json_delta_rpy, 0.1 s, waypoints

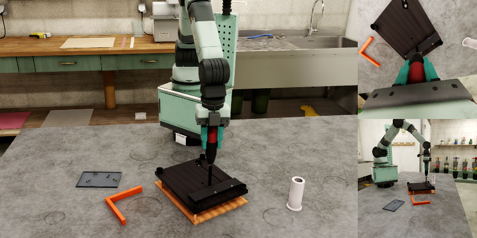R 359 332 221, 1 1 -100, -68 74 0, 34. Camera 1141 840 712, -71 -58 -40, -63 78 0

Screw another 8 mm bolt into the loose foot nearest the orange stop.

{"arm": {"position": {"x": 0.0, "y": -0.2, "z": -6.7}, "rotation": {"roll": 0.2, "pitch": -0.2, "yaw": 0.0}, "grip": 0.00}}
